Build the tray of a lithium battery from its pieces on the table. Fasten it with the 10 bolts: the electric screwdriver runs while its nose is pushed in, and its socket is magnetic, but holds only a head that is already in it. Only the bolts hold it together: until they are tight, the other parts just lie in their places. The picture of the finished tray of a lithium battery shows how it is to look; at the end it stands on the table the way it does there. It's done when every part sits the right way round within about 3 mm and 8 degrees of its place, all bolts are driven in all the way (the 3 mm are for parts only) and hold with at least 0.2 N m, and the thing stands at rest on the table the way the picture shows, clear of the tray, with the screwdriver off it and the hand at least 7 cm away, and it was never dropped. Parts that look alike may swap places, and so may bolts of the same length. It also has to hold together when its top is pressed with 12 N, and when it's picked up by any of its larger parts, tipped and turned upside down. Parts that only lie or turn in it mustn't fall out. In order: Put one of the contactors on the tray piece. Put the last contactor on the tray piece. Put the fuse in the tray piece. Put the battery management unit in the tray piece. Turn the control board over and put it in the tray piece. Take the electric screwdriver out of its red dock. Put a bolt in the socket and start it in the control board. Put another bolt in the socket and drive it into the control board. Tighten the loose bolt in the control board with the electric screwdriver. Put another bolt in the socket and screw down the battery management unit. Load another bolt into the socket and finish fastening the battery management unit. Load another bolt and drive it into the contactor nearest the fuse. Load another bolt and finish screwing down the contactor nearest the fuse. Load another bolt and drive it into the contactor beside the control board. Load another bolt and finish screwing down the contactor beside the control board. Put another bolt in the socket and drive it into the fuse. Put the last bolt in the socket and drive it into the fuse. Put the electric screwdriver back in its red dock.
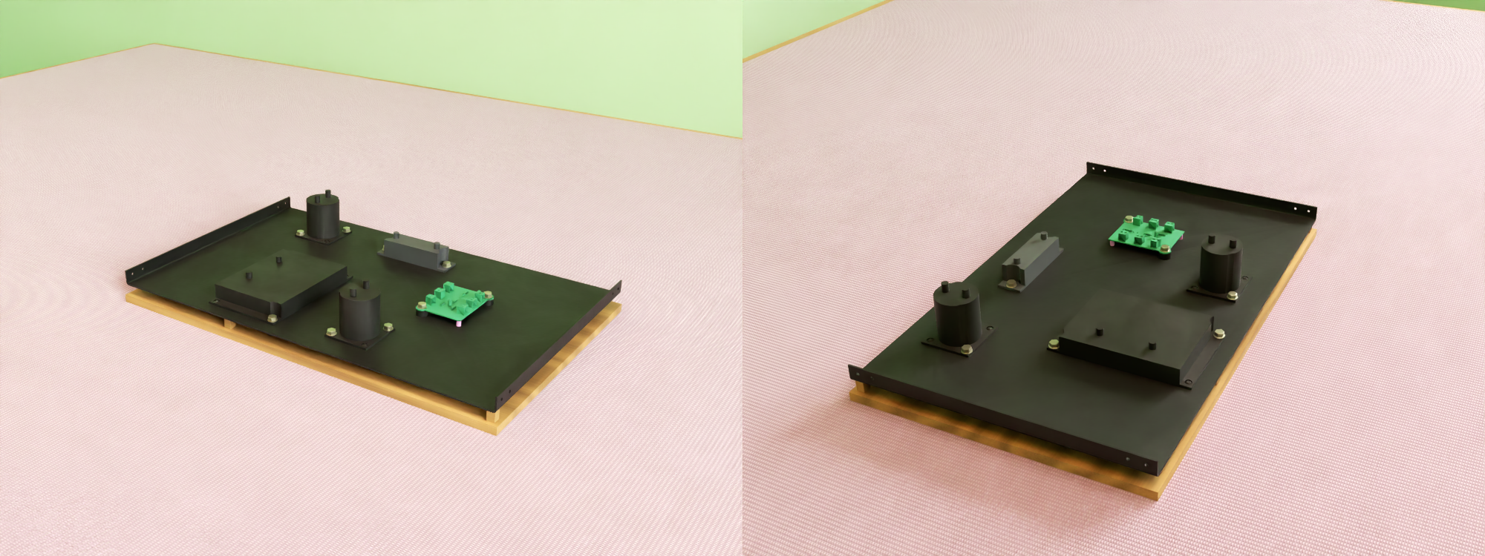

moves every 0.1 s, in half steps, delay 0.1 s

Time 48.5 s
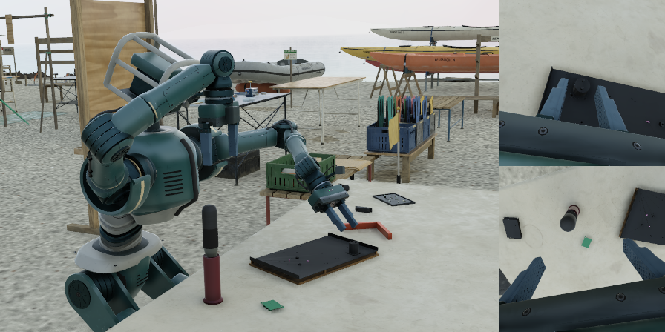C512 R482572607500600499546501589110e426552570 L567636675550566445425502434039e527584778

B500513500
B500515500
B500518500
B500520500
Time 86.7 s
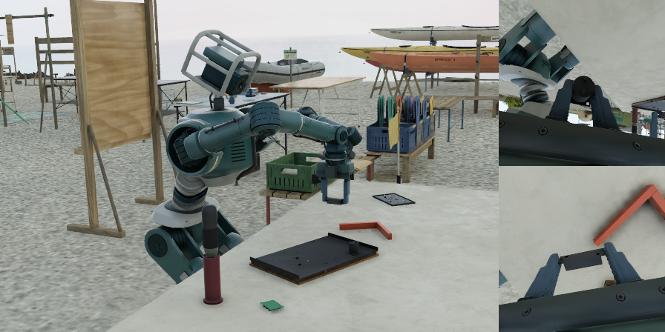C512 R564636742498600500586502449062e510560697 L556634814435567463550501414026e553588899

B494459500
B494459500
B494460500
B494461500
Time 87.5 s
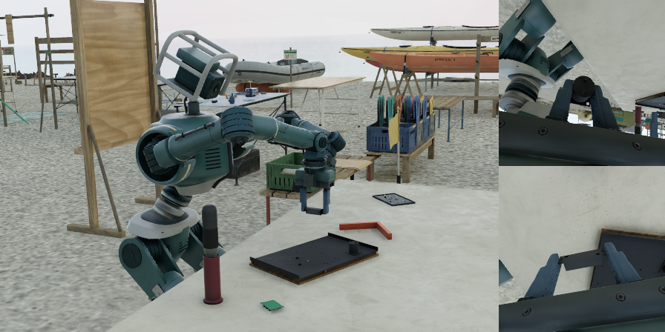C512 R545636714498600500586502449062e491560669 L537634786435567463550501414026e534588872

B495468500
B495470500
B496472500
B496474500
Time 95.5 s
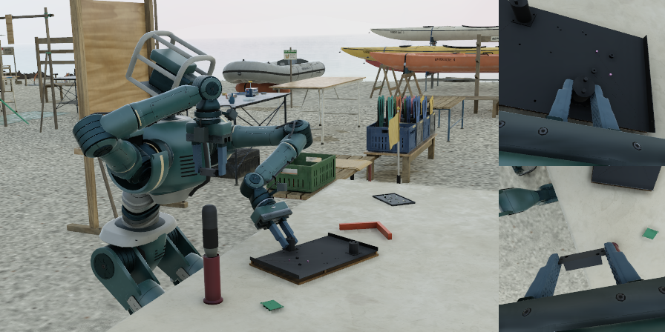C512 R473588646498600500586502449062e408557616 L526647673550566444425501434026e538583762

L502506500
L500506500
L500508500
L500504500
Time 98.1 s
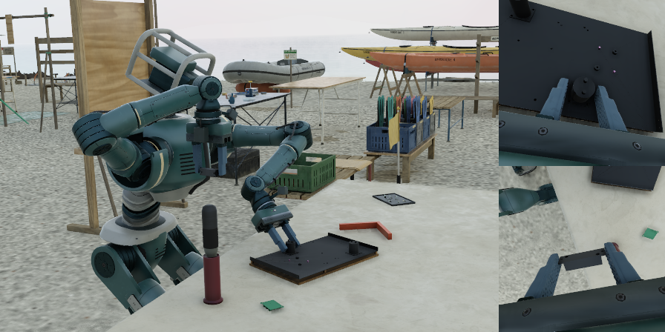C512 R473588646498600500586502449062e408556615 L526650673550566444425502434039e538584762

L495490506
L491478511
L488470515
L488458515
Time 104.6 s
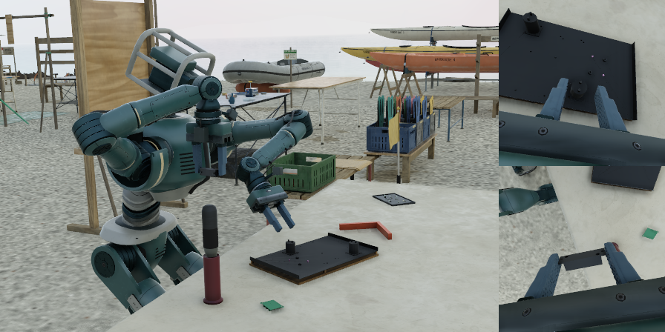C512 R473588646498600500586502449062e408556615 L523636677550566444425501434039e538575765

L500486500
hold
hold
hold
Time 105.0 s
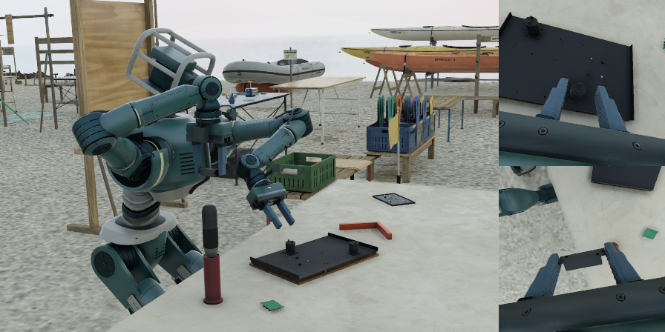C512 R473588646498600500586502449062e408556615 L523634677550566444425501434039e538574766

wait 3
B500499500
B501496500
B502491500
B504486500
B505481500
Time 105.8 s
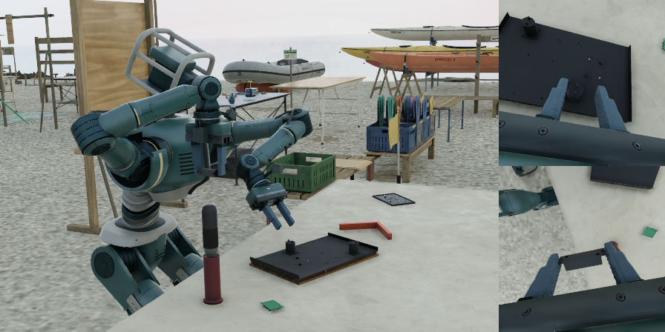C512 R473588644498600500586502449062e407556614 L522634674550566444425501434039e538574764

B507477500
B508473500
B509470500
B509467500
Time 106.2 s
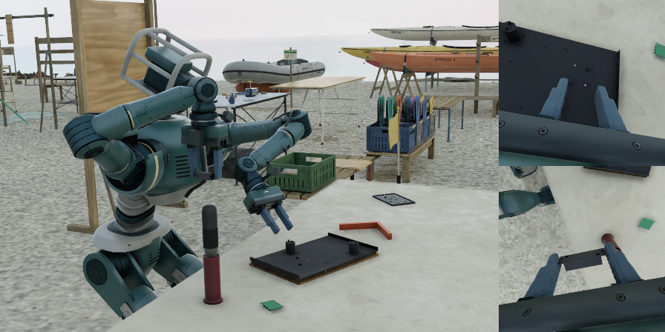C512 R471588634498600500586502449062e406556604 L521634664550566444425501434039e536574755

L500500500 B510465500
B510463500
B510461500
B511461500
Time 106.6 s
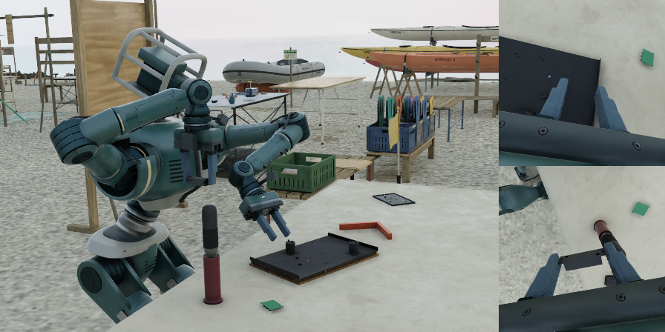C512 R468588618498600500586502449062e403556589 L518634649550566444425501434039e533574740

B511461500
B511463500
B510464500
B509466500
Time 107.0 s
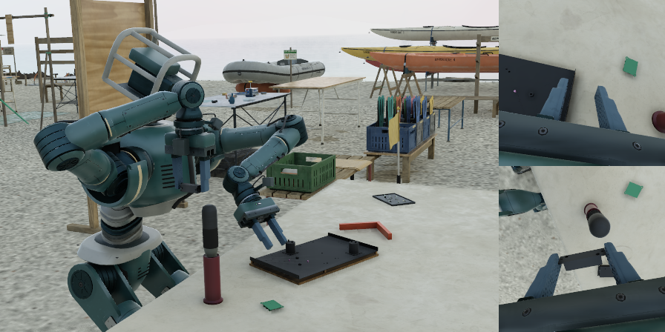C512 R465588600498600500586502449062e399556569 L514634630550566444425502434039e530574720

B508469500
B508472500
B507476500
B506480500
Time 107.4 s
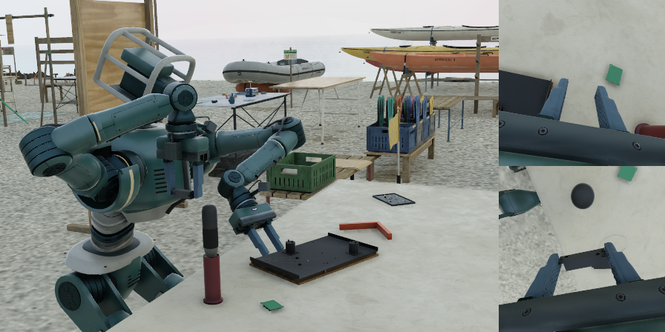C512 R462588589498600500586502449062e397556559 L512634619550566444425502434039e528574710

B504485500
B503490500
B501495500
hold
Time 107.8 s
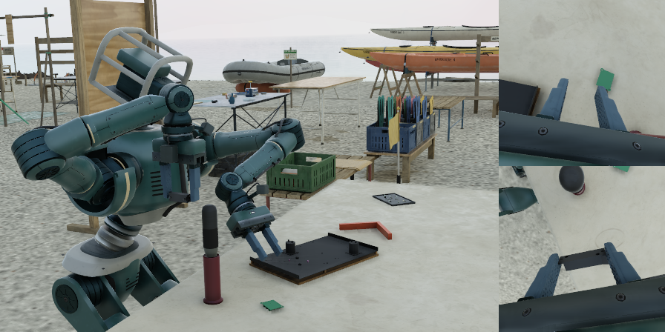C512 R461588583498600500586502449062e396556552 L511634613550566444425502434039e526574703

hold
hold
hold
hold
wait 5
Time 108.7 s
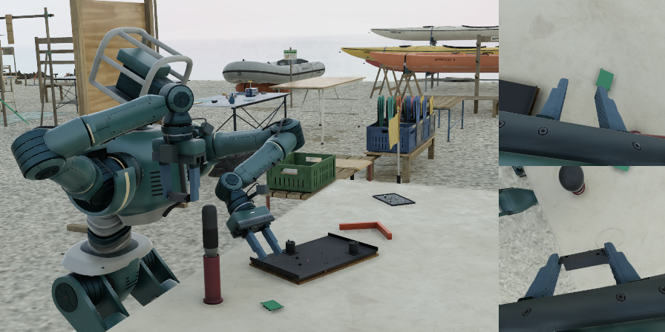C512 R461588583498600500586502449062e396556552 L511634613550566444425501434039e526574703

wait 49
L500500500500500500494
R502500502502506500500 L500498504498498504500
R504498504504514502500 L501494508495496511500
R507496509508526505500 L502488516490494521500
R511494513509540507500 L504480523486492533500
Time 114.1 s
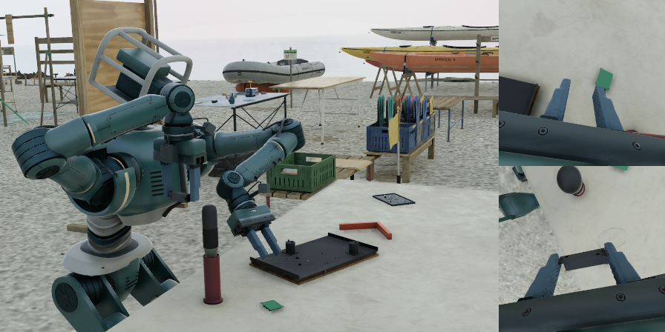C512 R462588583497600502582504443062e396556552 L511633615547568444426496433033e527574704

R520494522513556509500 L504474533481488544500
R529492531517568512500e527474511 L506468541478484556500e513514598
R541492545518578518500 L507464547479480566500
R552492556520584522500 L509458549482478572500
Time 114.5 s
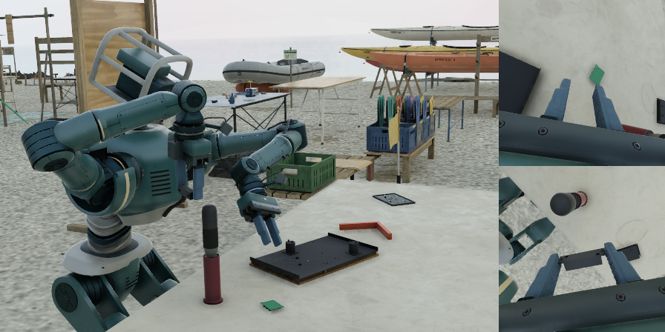C512 R467586589493599515551517416062e401552553 L512628622529573438440463429033e530577721

R563496567519588528500e563460529 L508458553486476575500
R571496572517588532500 L506458555488476575500
R576494577514586536500 L506458553492478574500
R578494579514586538500 L505460549497482568500
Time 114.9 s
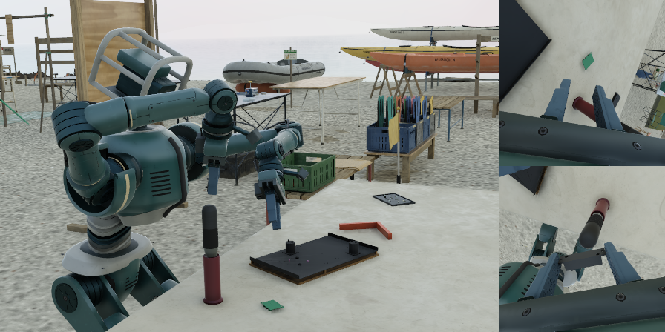C512 R480585602487593534487532406062e414544559 L514619633500574432482434428033e529581743

R578498579514584542500e579470549 L504468539500486558500
R576500577513582546500 L503474530501490546500
R573508572511576547500 L504482523503492532500
R565520565509570547500 L500490514502496520500
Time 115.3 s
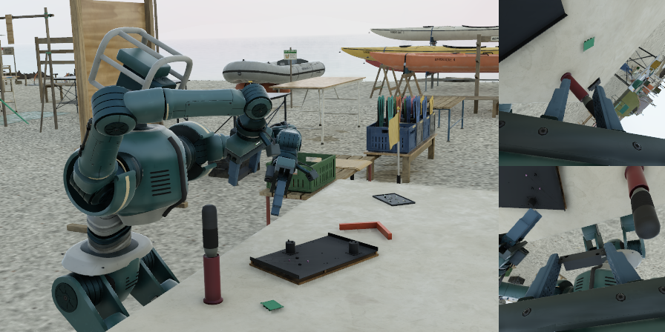C512 R496585618484585551428525435062e431538569 L514613641479569431515432428033e526584754

R554538554509562545500 L499496506501498510500
R544556543507554543500e555536510 L500498502
R533576530508546541500
R522590522506540537500e540558486 L500500500
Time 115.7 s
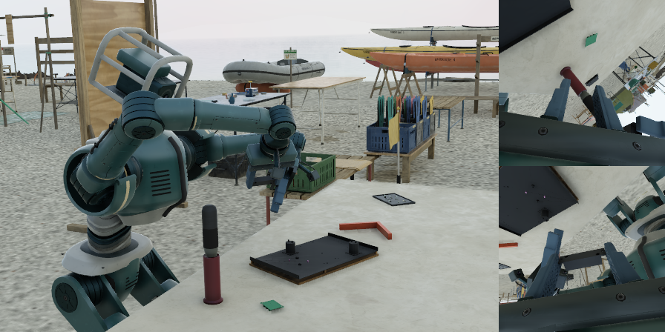C512 R508596630481574564403496476062e447544575 L514612643475568431521434428033e525585756

R514594516504536533500
R511590511503530530500
R509578509501524526500e525548493
R507564507502518520500e519550488
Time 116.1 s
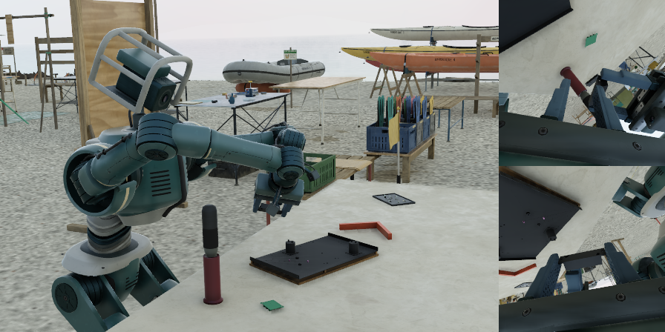C512 R510613632480569570403476496062e452552574 L514612643476568431521434428033e525585756

R504542504501512512500
R504526502501508508500
R502512502
R500506500500502502500
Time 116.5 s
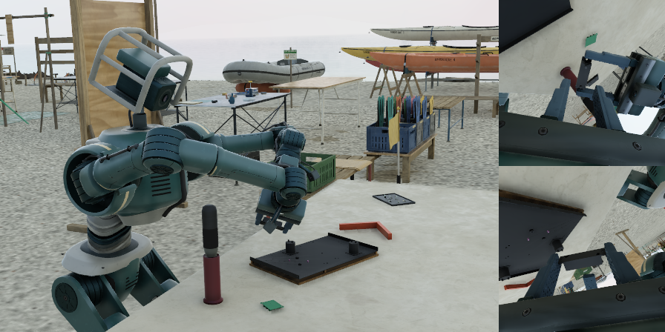C512 R511621633480566572406467504062e455560572 L514612643476568431521434428033e525585756

hold
hold
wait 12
L498502498
L499506494502500500500
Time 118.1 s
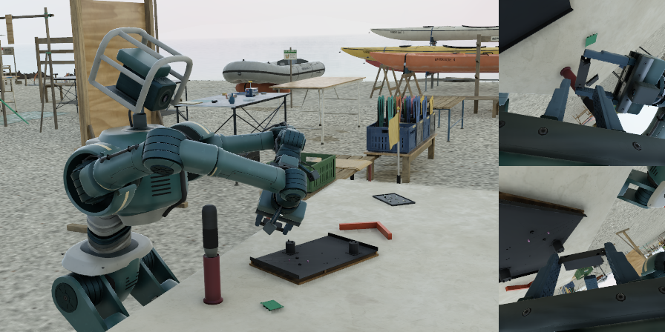C512 R511622633480567572406467504062e455560572 L514612643476568431521434428033e525585756

L495512487
L494516481
L492522477
L493524475e509498477
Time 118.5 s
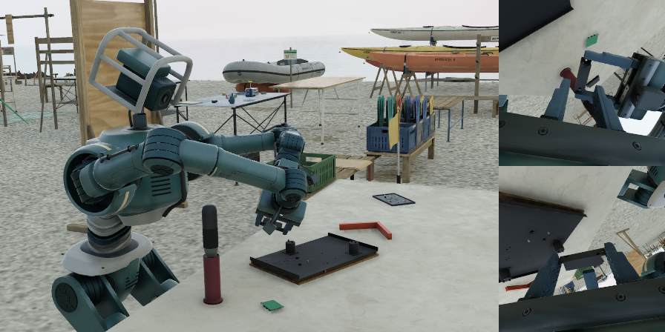C512 R511622633480567572406467504062e455560572 L513614640475569432521435427033e526585753

Re500504498 L495524475
L492520479
L494518483
L496510485
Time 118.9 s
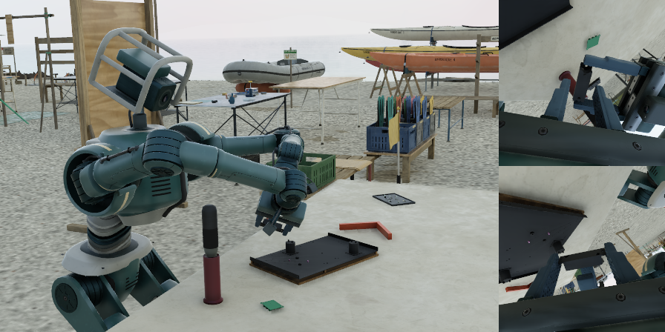C512 R511622633480566572406467504062e455561572 L512619635475569432521435427033e528586749

L497510492
L499506494
hold
hold
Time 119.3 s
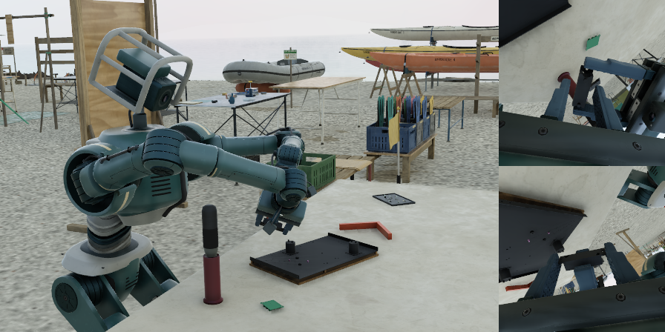C512 R511622633480567572406467504062e455560572 L511621633475569432521435427033e528587747

L500500500500500500467
hold
hold
hold
hold
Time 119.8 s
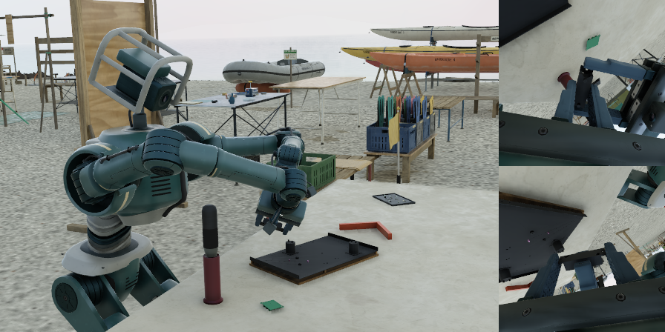C512 R511622633480566572406467504062e455560572 L511621633475569432521435427017e528587746

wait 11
R500500500500500500514
hold
hold
hold
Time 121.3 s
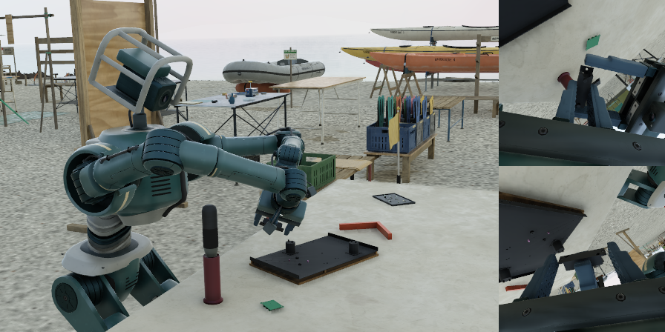C512 R511622633480567572406467504074e455560572 L511621633475569432521435427016e528587746

hold
R502496498
R503492492
R506484483
R507476473
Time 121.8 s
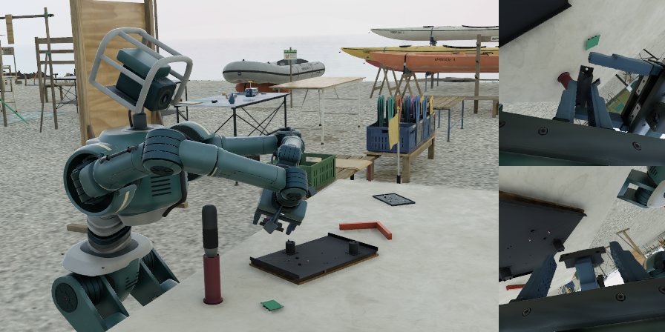C512 R511621632480567572406467504076e455560572 L511621633475569432521435427016e528587746

R510468465
R513462457
R514458449
R512458443
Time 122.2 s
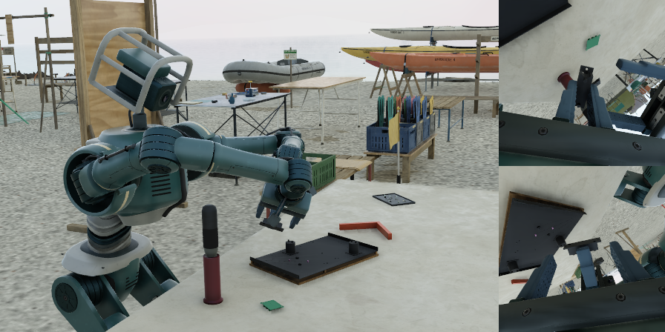C512 R513614624480566572406467504076e454559571 L511621633475569432521435427016e528587746

R510462443
R510470445
R507480456
R503488470
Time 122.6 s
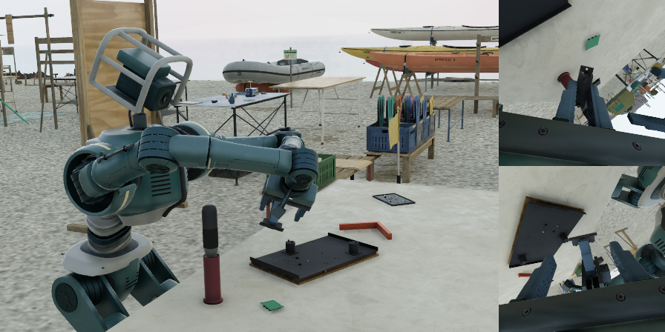C512 R516606612480566572406467504076e453559571 L511621633475569432521435427016e528587746

R502492484
hold
hold
hold
hold
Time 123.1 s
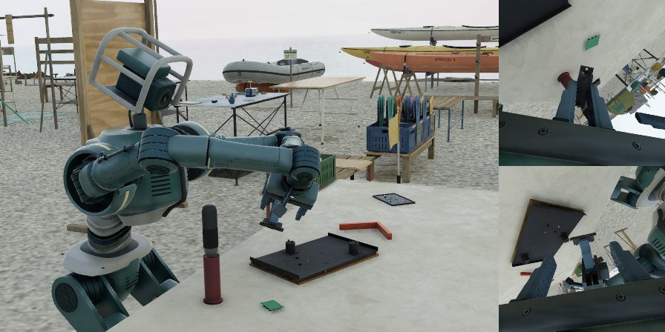C512 R516605609480566572406467504076e453559571 L511621633475569432521435427016e528587746

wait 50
L504502502504498500500
L510506505508496501500
L521512510514494502500
L534518518522490502500e501480494
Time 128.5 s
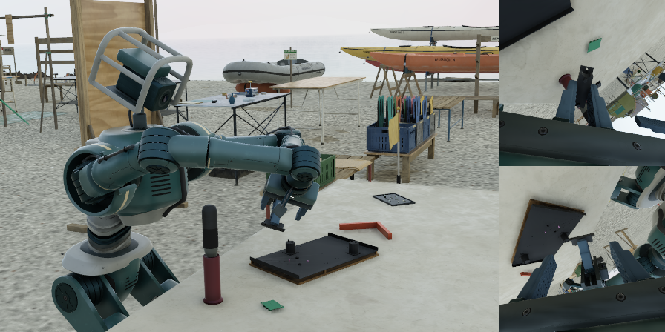C512 R516605609480566572406467504076e453559571 L513622634476571434522438425016e528586746

Re502496502 L548524525530484501500
L561530533538480500500
L572536540546476499500
L581544547552470500500
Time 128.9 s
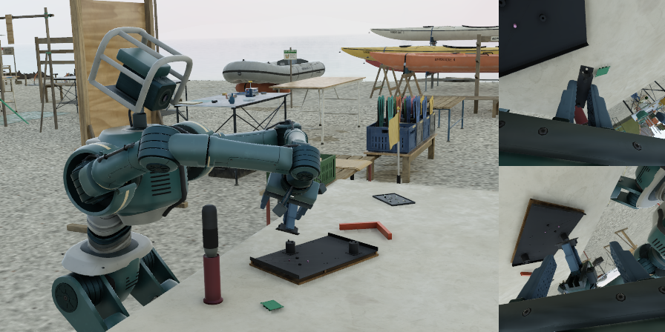C512 R516605609480567572406467504076e453558571 L523627640482584449533457416016e529581744

L585542548555468496500
L583542549553468494500
L576540544547470491500
L564540537541474492500
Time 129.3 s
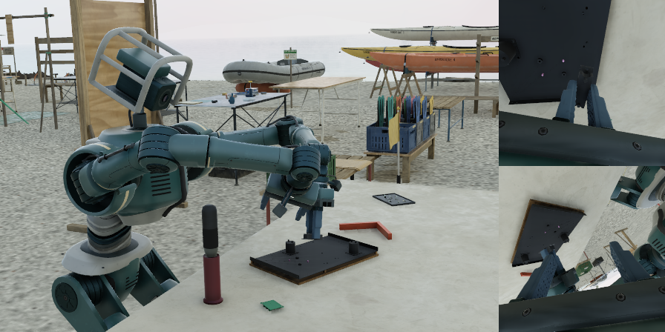C512 R516605609480567572406467504076e453559571 L541636650492598482552488415016e530576735

L551540530531480493500
L538540522523484494500
L525538515515490496500
L511532505506496497500
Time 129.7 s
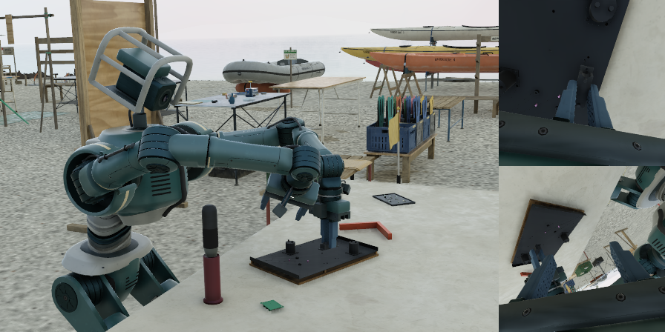C512 R516605609480567572406467504076e453559571 L550644656498600502563503422016e530576727

L504528502502498498500
L500522500
L500516498
L500510498
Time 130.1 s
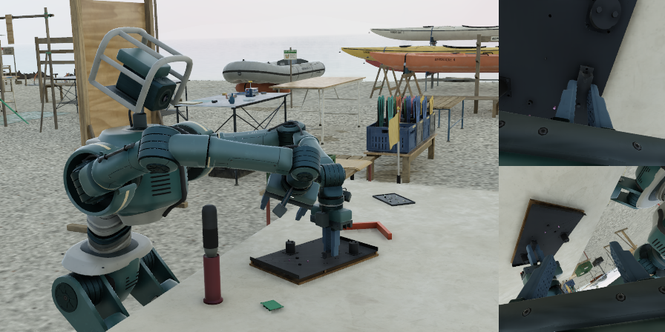C512 R516605609480567572406467504076e453559571 L551649656499600504564504423016e531578725

hold
L500502500
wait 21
L498502498
L498506498498500498500
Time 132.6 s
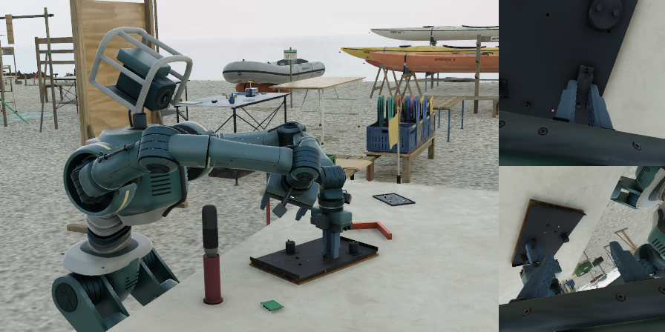C512 R516605609480566572406467504076e453559571 L551650656499600503564503423016e531579725

L498508498
L500506500
L500504500
L502504500
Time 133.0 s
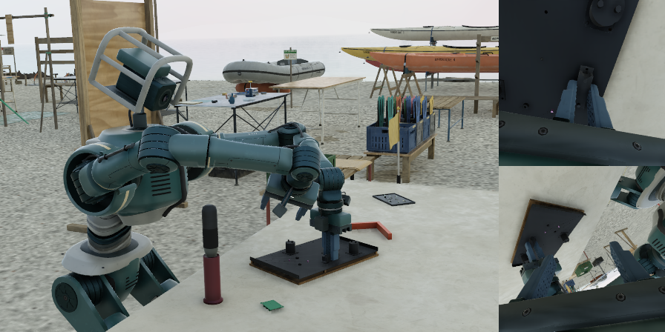C512 R516605609480566572406467504076e453559571 L551652656500600503564502423016e531580725

L502506500
L500506500
hold
L498504500
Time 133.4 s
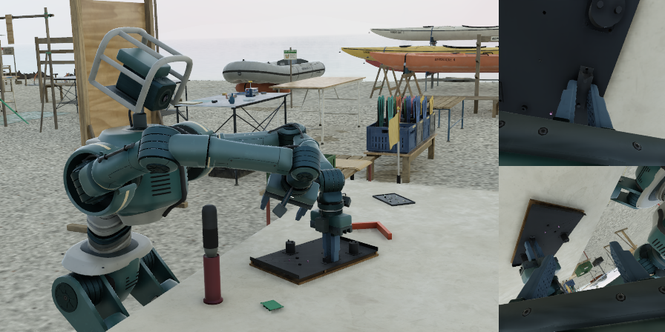C512 R516605609480567572406467504076e453559571 L551652656500600503564502423016e531580725

L500500500
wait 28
L498500500500500500514
L498500500500500500513
L500500500
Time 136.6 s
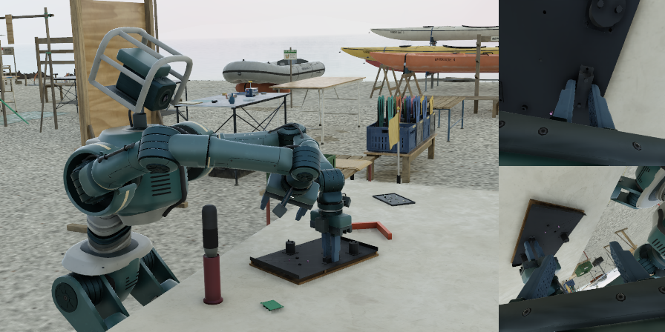C512 R516605609480566572406467504076e453559571 L551653656500600503564502423024e531580725

hold
L500498500
L500492500
L500480500
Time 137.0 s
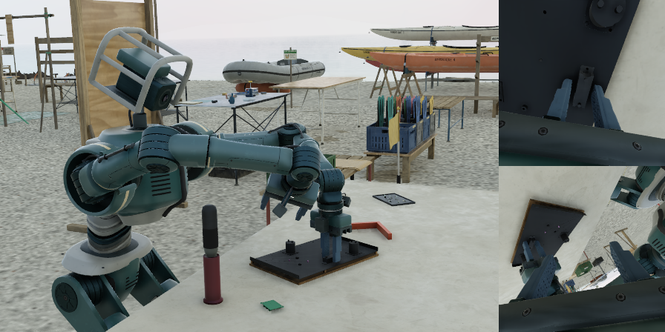C512 R516605609480566572406467504076e453559571 L551652656500600503564502423029e531580725

L500468500
L500458500
L500448500
L500446500
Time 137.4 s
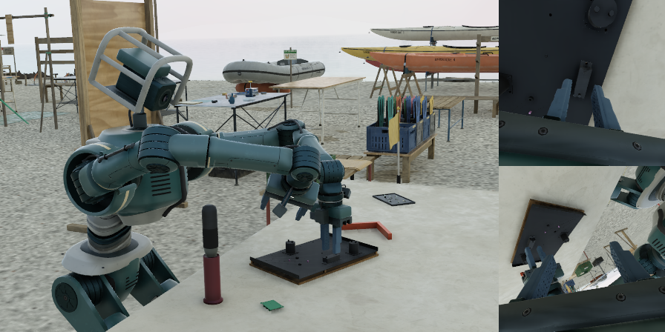C512 R516605609480566572406467504076e453559571 L551645656500600503564502423029e531577726

L500458500
L500472500
hold
L500496500
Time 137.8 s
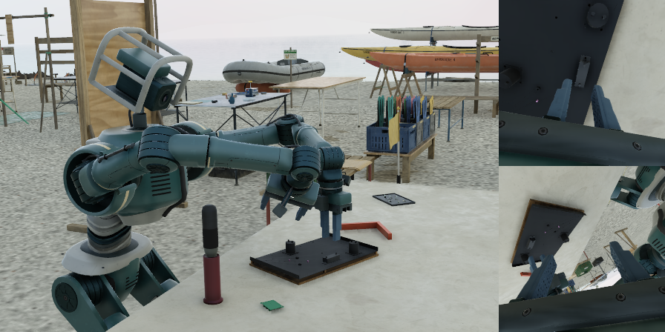C512 R516605609480566572406467504076e453559571 L551637656500600503564502423029e530573726

hold
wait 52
R498500498500498498506
R494502495501494492500
R487506489500486484500
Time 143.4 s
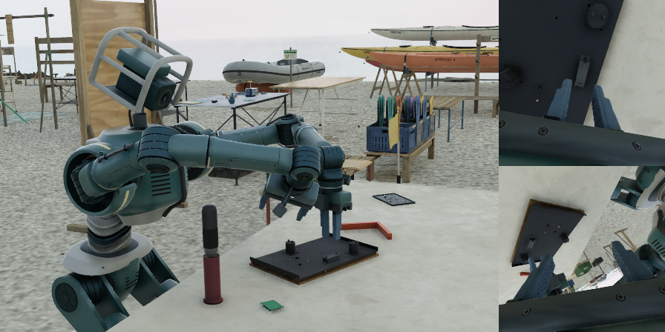C512 R516605609480567572405468503082e453559571 L551637656500600503564502423029e530573726

R478512480501476474500
R469516470502464464500
R460520461501452454500
R455524455500442446500
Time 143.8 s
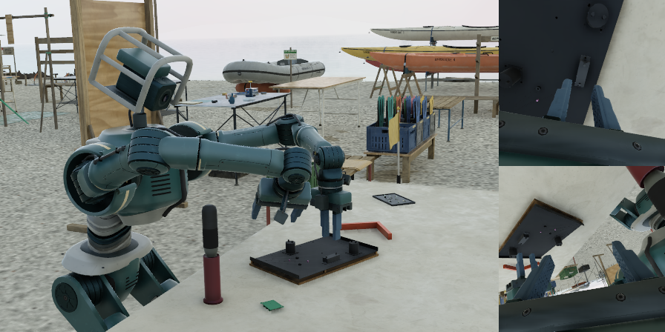C512 R511608604480570568402489483082e449559567 L551637656500600503564502423029e530573726

R449526448501434440500
R446528446501428438500
R446528446501426440500e438514463
R446530446498424441500
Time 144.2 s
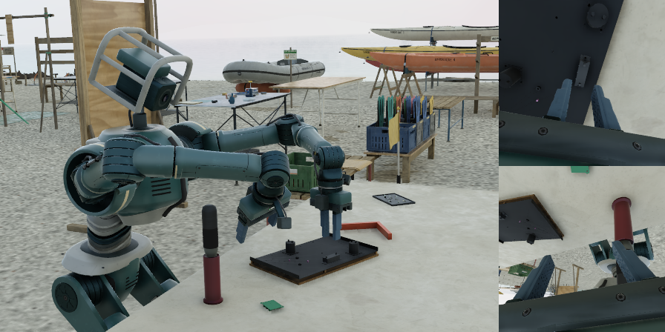C512 R500613594482579559425528440082e437562558 L551637656500600503564502423029e530573726

R446528446498420443500
R444528446498418447500
R444528446497416451500
R446526446495416453500e436520479
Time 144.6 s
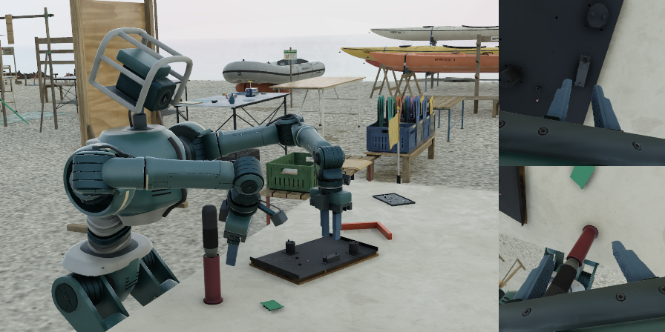C512 R489619583484586548485546413082e424566551 L551637656500600503564502423029e530573726

R446526444495414455500
R444526444495412457500
R444528444494412461500
R446526444492410465500
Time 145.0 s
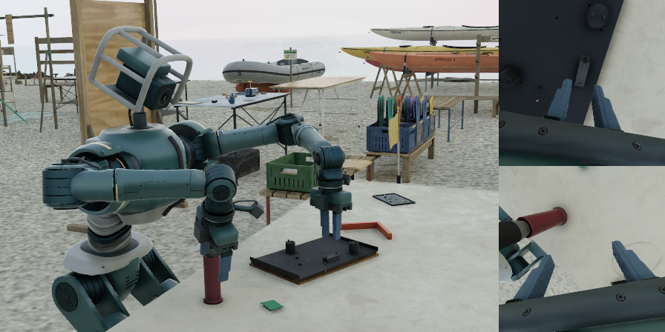C512 R477625571487593536552537423082e410571547 L551637656500600503564502423029e530573726

R446524444491408469500
R446524446491408471500
R446526446489408473500
R446526446488406477500
